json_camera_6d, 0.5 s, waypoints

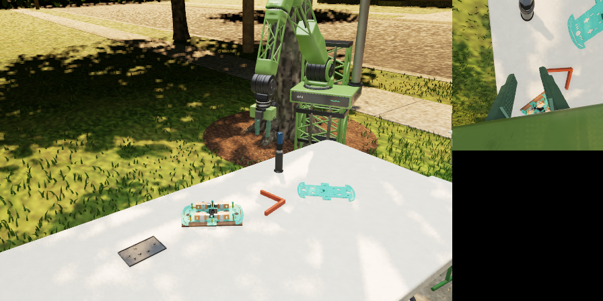R 169 -70 1729, 2 91 42, 83 21 -51, 44. Base. Camera 1641, -2 -91 -41
{"arm": {"position": [0.169, -0.070, 1.729], "rotation": [0.550, -0.359, 0.754, 0.835, 0.210, -0.509], "gripper": 0.044}, "base": [0.000, 0.000, 0.000]}

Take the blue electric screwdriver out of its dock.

{"arm": {"position": [0.169, -0.070, 1.729], "rotation": [0.550, -0.359, 0.754, 0.835, 0.210, -0.509], "gripper": 0.044}, "base": [-0.090, 0.045, -0.023]}
